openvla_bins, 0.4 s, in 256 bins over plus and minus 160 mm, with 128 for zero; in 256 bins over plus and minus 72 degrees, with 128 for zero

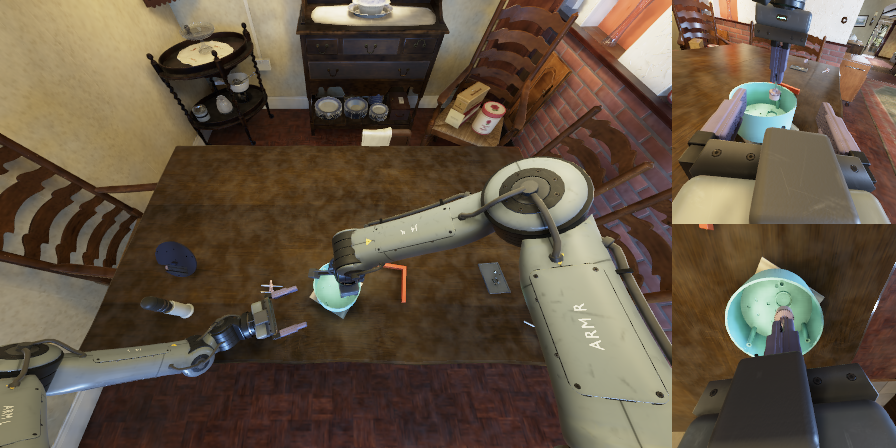R 28 193 703, -1 47 88, 17 87 -46, 3. L -112 242 657, 94 -29 16, 33 84 -42, 94. Base. Head 0 62. Camera 846, 0 -47 -88

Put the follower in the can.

128 142 155 128 128 128 0 128 128 128 128 128 128 255 128 128 128 128 128
